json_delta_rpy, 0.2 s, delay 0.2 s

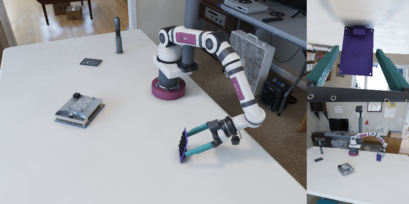R 123 424 64, 79 -33 -52, 38 93 0, 80. Camera 478 984 721, -30 -75 -59, -93 38 0

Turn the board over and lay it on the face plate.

{"arm": {"position": {"x": 0.7, "y": -0.3, "z": -0.5}}}
